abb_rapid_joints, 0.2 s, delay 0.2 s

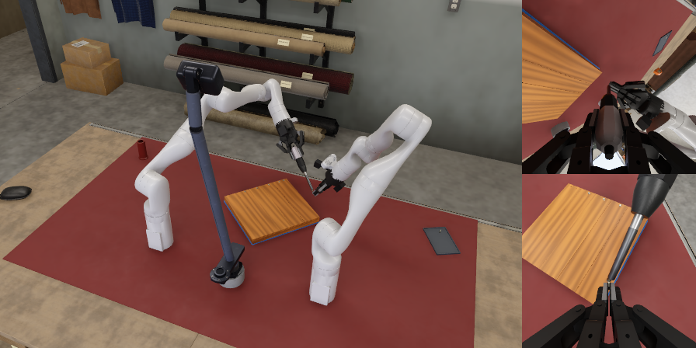R joints -36 37 -46 118 -14 29 86, 449 -189 895, 7 53 -84, 97 -22 -5, 2. L joints 18 61 3 43 -51 100 -17, 546 -58 986, -52 -62 -59, 26 -77 58, 29. Camera -997 -499 2074, 74 29 -60, 37 -93 1
T_ROB_R: MoveAbsJ [-36.0,36.6,-45.9,118.2,-13.6,29.0,85.7], vmax, fine, tool0;
T_ROB_R: g_MoveTo 1.7;
T_ROB_L: MoveAbsJ [17.8,61.2,3.1,43.4,-51.1,99.6,-17.2], vmax, fine, tool0;
T_ROB_L: g_MoveTo 28.6;

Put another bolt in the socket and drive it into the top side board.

T_ROB_R: MoveAbsJ [-35.8,36.4,-45.8,117.7,-13.7,29.3,85.2], vmax, fine, tool0;
T_ROB_R: g_MoveTo 0.0;
T_ROB_L: MoveAbsJ [17.7,61.3,3.0,43.4,-51.2,99.7,-17.2], vmax, fine, tool0;
T_ROB_L: g_MoveTo 14.9;
